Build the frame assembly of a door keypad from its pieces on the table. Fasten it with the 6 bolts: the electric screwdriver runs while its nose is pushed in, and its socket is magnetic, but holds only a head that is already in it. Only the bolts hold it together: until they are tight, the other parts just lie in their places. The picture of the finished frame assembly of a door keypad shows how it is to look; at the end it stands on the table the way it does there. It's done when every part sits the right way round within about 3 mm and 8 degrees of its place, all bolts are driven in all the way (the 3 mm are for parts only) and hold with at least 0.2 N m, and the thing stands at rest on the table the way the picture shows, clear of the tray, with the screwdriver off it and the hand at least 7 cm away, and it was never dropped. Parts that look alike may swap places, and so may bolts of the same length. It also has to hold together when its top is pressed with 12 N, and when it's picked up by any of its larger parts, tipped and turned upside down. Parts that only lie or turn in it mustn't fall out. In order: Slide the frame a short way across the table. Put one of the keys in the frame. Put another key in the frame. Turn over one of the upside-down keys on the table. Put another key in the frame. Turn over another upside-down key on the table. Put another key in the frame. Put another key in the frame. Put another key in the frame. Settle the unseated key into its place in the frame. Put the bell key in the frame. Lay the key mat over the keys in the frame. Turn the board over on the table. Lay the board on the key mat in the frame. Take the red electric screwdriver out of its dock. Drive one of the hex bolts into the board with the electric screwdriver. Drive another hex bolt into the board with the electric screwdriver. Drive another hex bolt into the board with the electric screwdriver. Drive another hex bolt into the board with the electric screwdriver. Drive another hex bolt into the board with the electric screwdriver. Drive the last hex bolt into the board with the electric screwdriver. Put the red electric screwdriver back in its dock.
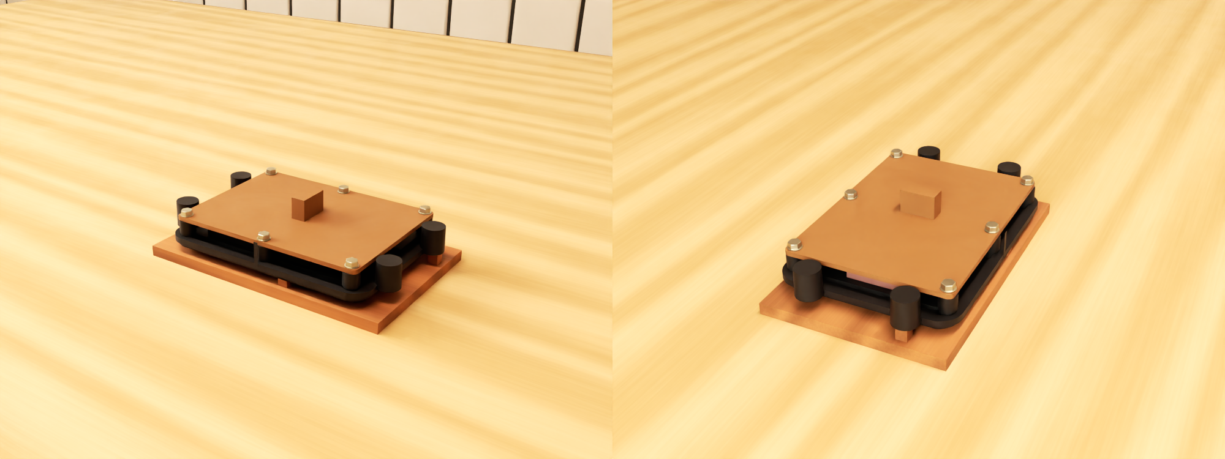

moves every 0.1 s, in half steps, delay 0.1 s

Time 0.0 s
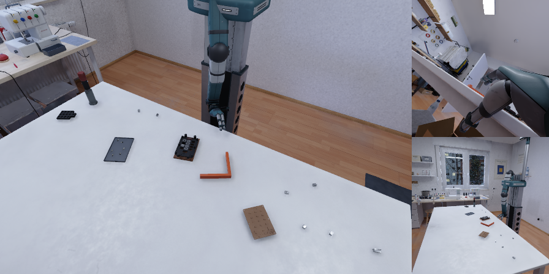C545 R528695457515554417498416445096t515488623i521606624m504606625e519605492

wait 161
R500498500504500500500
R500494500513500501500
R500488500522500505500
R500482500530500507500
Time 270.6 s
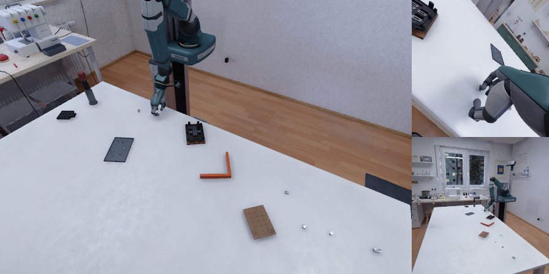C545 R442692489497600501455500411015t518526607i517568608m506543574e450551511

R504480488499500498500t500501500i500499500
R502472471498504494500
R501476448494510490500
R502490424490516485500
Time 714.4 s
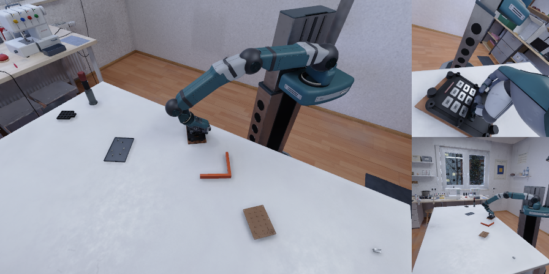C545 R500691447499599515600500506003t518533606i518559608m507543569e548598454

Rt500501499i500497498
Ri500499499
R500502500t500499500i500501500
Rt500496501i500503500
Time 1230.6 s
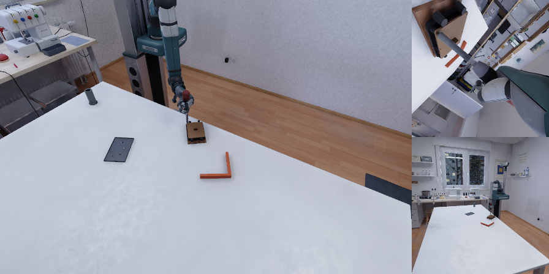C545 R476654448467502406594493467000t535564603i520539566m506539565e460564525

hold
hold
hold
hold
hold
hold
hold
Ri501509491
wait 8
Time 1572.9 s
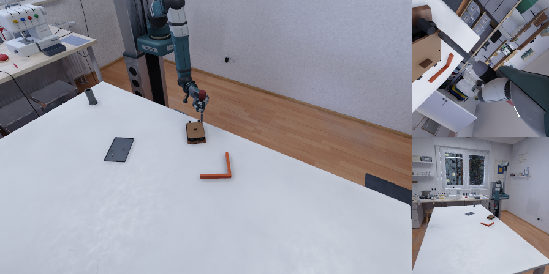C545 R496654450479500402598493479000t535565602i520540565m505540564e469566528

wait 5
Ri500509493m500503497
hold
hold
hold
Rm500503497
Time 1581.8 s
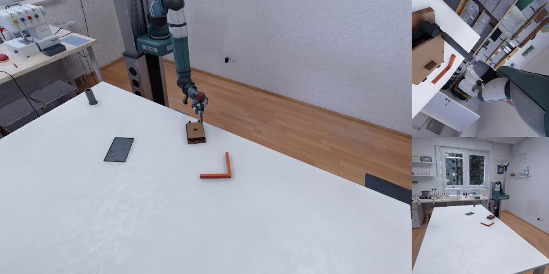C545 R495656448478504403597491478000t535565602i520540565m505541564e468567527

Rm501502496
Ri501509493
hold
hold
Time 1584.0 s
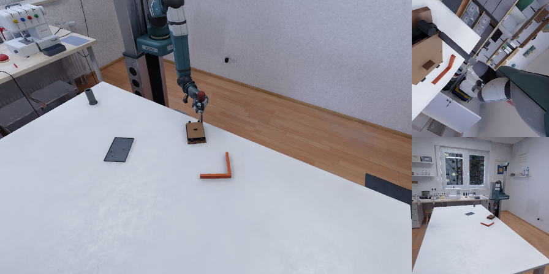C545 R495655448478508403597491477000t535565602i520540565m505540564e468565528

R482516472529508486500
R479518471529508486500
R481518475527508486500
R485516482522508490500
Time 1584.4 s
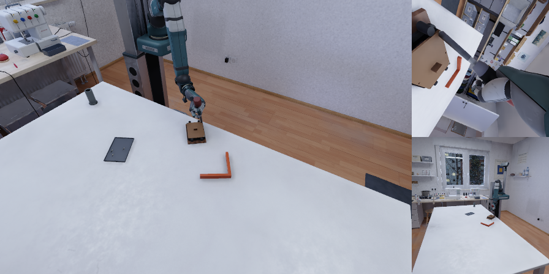C545 R491660442474530408594487470000t535565602i520540565m505540564e465562528

R489512487516506492500
R493504492511504494500
R496494495
R497484497
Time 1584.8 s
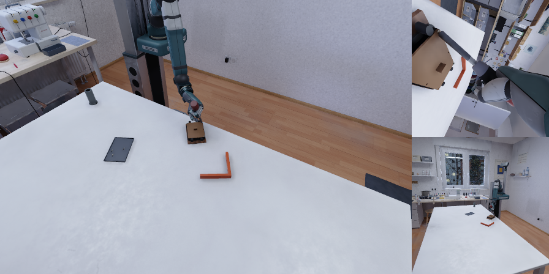C545 R489663439473540413593486465000t535565602i520540565m505540564e463561528

R497472499500500500500
R502466506494498502500
R509470520486494507500
R515474531477492512500
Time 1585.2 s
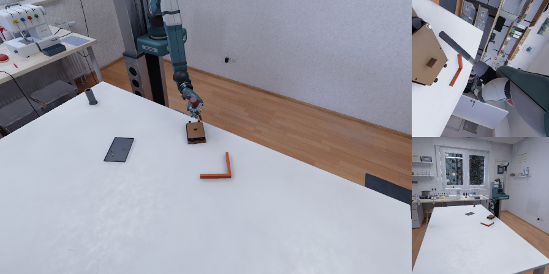C545 R489657440473537411593486466000t535565602i520540565m505540564e462558530

R517476536471490514500
R515476537470492512500
R515478537472492512500
R512484534474494511500m500504497
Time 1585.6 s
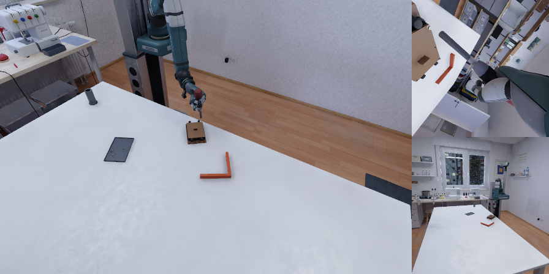C545 R492651448477515404596490475000t535565602i520540565m505540564e465558531

R509488526480496509500
R506492517487498506500
R501498508
R499500503
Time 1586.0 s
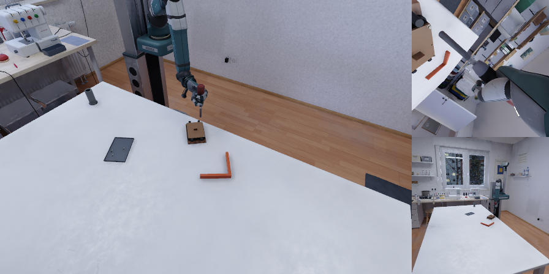C545 R494648453479501402597493479000t535565602i520540565m505540564e467560531

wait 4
Rm501503497
Ri502509493
hold
hold
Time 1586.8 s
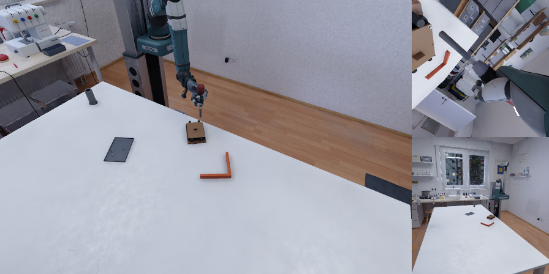C545 R494648453479500402597493479000t535565602i520540565m506540564e468560531

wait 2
Rm500504497
hold
Ri501509493
Rm499504497
Ri500509493
hold
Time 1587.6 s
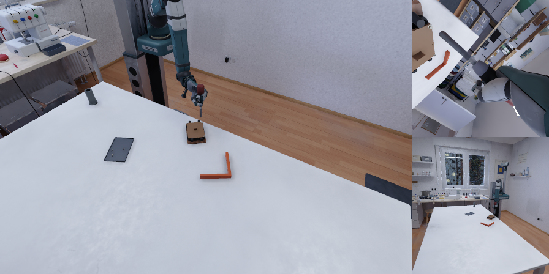C545 R494648453479500402597493479000t535565602i521540565m505540564e468560531

hold
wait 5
Ri502509494m501504496
hold
hold
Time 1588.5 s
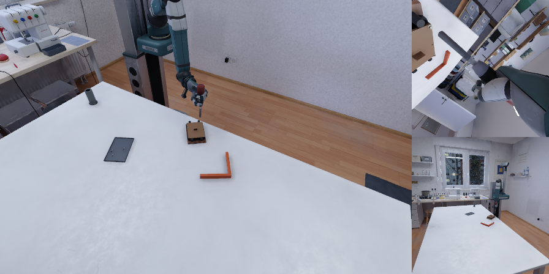C545 R494648453479500402597493479000t535565602i520540565m505540564e468560531

hold
hold
hold
Rm500504497
hold
hold
Ri501509493
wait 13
R496494495
R481484481508504504500
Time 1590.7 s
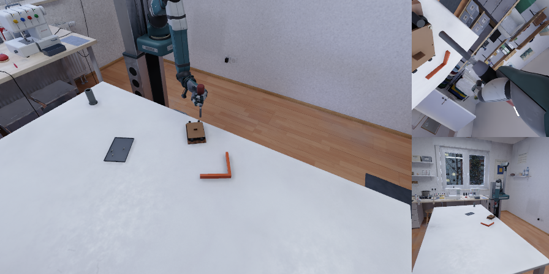C545 R494648453479500402597493479000t535565602i520540565m506540564e468560531

R463480462517508507500
R449492444524512509500m499504497
R438506431529514509500
R431512429530516508500i500509493
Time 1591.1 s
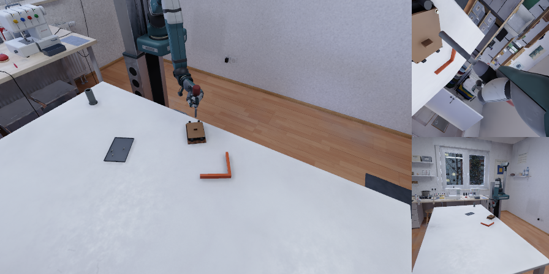C545 R487646445473509404596500472000t535565602i520540565m505540564e462555532

R428512432530516508500
R426514435530516507500i501509493
R425514437532516506500m501503496
R423518442532516506500
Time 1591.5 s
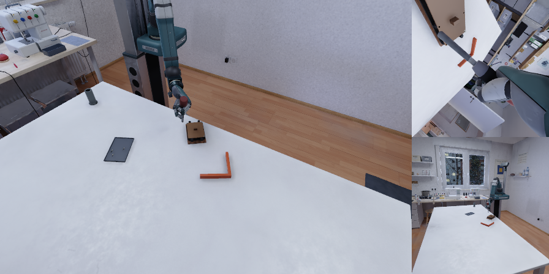C545 R471650430460526412592513463000t535565602i519540565m505540564e454553530

R420518445531514504500
R418520448529514505500
R417522450528514503500
R417522457530514500500
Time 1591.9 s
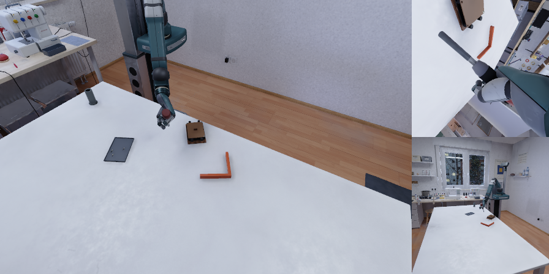C545 R453655418450542425586526457000t535565602i520540565m505540563e446557527

R415522462530514500500
R414522464528514501500
R412522467527514499500
R409524470529514498500i502509494
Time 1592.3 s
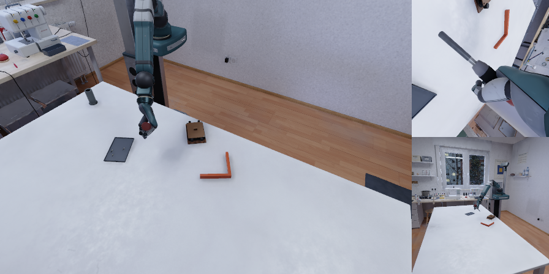C545 R433661409441556441581537455000t535565602i520540565m505540563e439565521

R410524474527514499500m500504497
R416526478523512498500
R428526483518512498500
R447528489510508499500
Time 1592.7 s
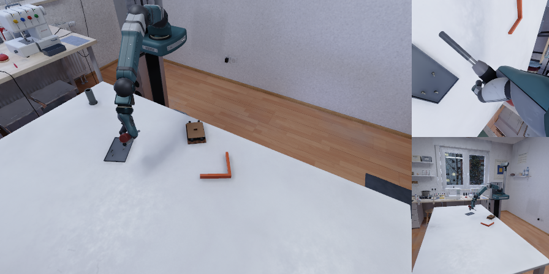C545 R413667404437566459577546455000t535565602i521540565m505540564e430581516

R470524492504504499500
R486512496
hold
hold
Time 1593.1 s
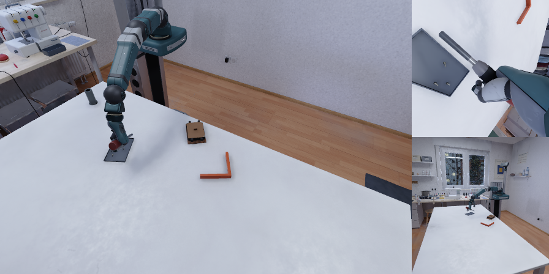C545 R405673402435568466575548454000t535565602i521540565m505540564e427593514

hold
Ri501509493
hold
R503496501499500498500
Rm501504497
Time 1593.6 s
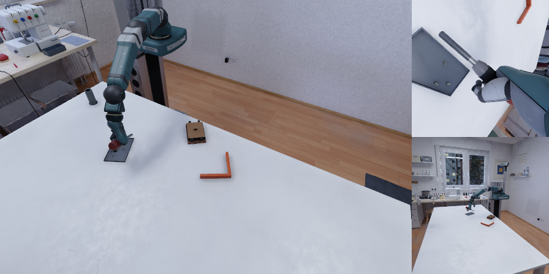C545 R405673402435568465575548454000t535565602i520540565m505540564e427593514

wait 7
Rm500504497
hold
hold
Ri501509493
Rm499504497
hold
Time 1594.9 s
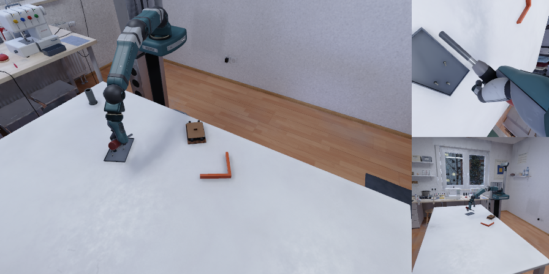C545 R405673402435568465575548454000t535565602i520540565m506540564e427592514

hold
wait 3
Rm501503497
hold
hold
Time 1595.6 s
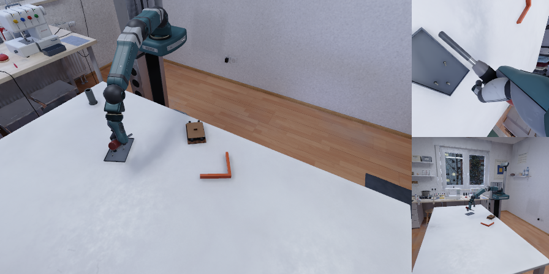C545 R405673402435568465575548454000t535565602i520540565m505540564e427592514

hold
hold
hold
Rm500504497
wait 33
Ri501509494
hold
R502496499496500499500
R500490500487500500500
R500482500479500501500
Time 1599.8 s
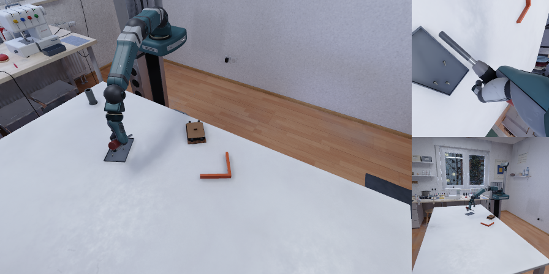C545 R405672402435567464575547452000t535565602i520540565m505540564e427591514

R501476502471500502500m500504496
R499474504469500502500
R498474507467500503500
R499476509467500503500
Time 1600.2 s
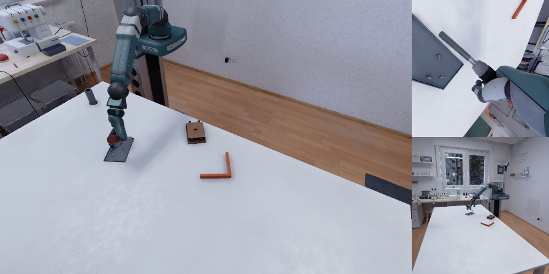C545 R404667402433556451573537443000t535565602i520540565m505540564e427580516

R500478511467500503500
R498480513468500505500
R499480515468500505500
R499482515467500503500i501509493
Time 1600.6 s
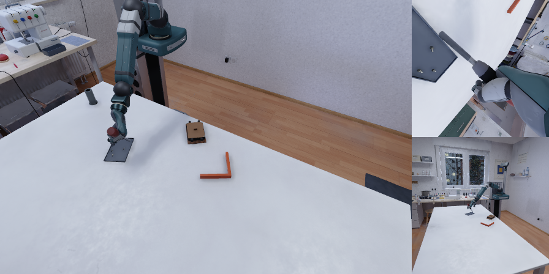C545 R403662404431540439572524435000t535565602i520540565m505540564e426573519

R498486518467500503500
R496490520468500505500
R496490520466500506500
R498490520468500505500i502509493
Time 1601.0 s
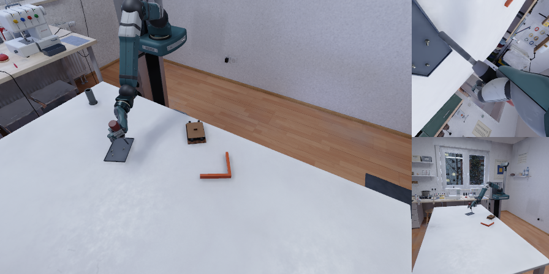C545 R403658408430521432571509430000t535565602i520540565m505540564e426572519

R498494520470500504500
R498496518474500505500
R498498513480500503500
R499498509488500502500
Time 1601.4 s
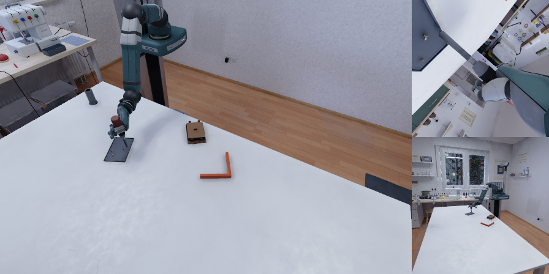C545 R403657411430504429571497429000t535565602i521540564m505540563e426577517

hold
hold
Ri501509494
Rm501505497
hold
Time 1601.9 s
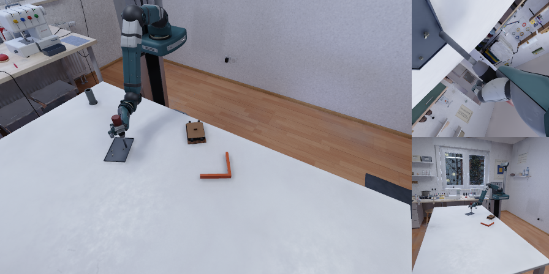C545 R402656412429501429571495430000t535565602i521540565m505540563e425579517

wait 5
Rm500505497
hold
hold
Rm499505497
hold
hold
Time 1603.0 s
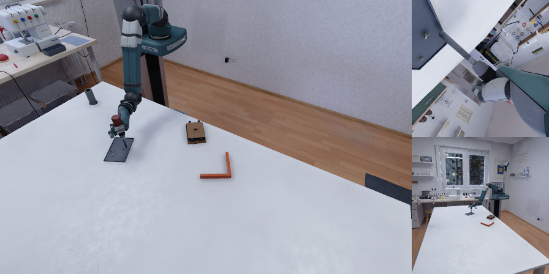C545 R402656412429501429571495430000t535565602i521540565m506540564e425579517

Ri501509493
hold
hold
Rm501504496
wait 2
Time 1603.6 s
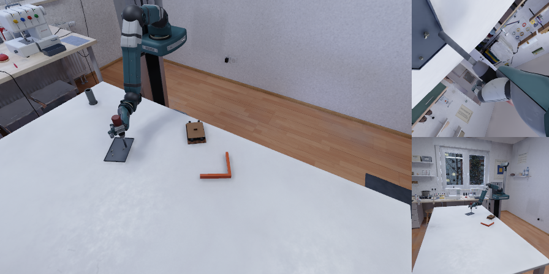C545 R402656412429501429571495430000t535565602i520540565m505540564e425579517

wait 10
Rm500505497
R498500501i501509494
R493506498
R489512498499502498500
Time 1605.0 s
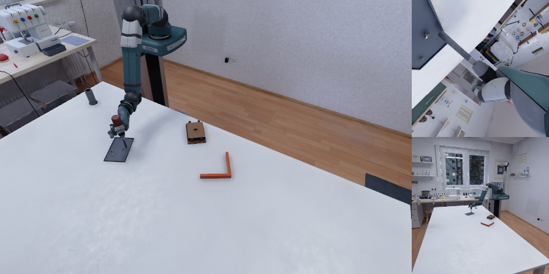C545 R402657412429501429571495429000t535565602i520540565m505540564e425579517

R491514499
R496510501
R498504505
R494500508
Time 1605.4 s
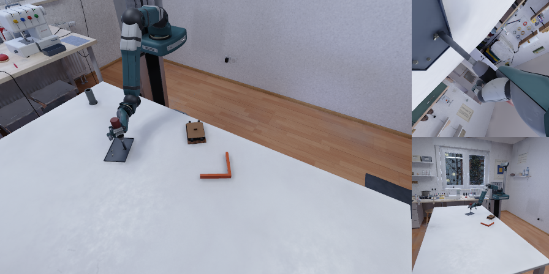C545 R400659412429501430570494429000t535565602i520540565m505540564e424582516

R493498509500502500500
R493500509
R492500507
R490498508502502499500
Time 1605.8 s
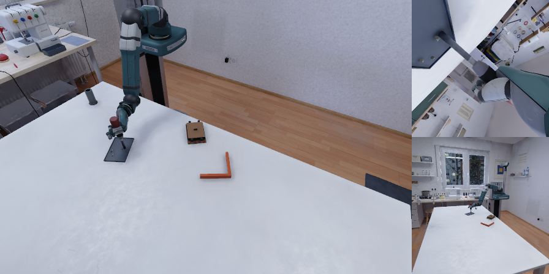C545 R399660414428500430569494428000t535565602i520540565m505540564e424581516

R487498506
R489498504499502498500
R488498502499502498500
R487498500
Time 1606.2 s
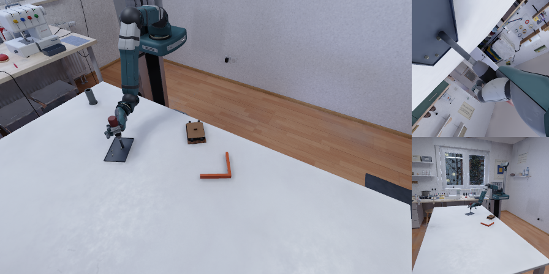C545 R397660415427500431568494427000t535565602i520540565m505540564e423581517

R487498498502502499500
R488500496
R490500495500502500500
R492498494m500504496
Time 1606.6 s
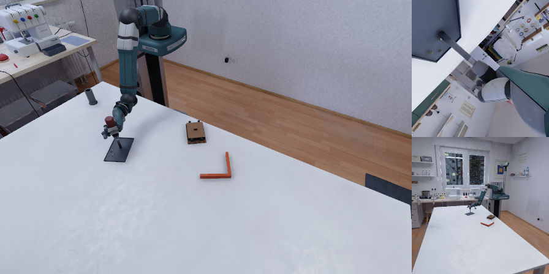C545 R394660414426501432567495426000t535565602i520540565m505540564e422581517

R492498494
R493498492
R495498491
R497498492
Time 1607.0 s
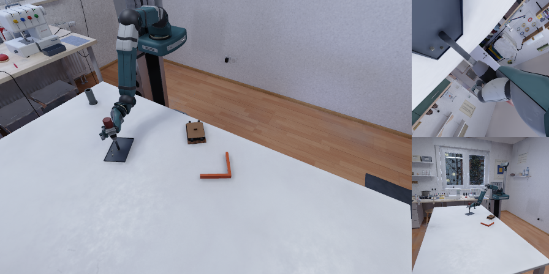C545 R392660412426500433567495426000t535565602i520540565m505540564e421583516

R499498490
R499498490
R500500489
R503500490
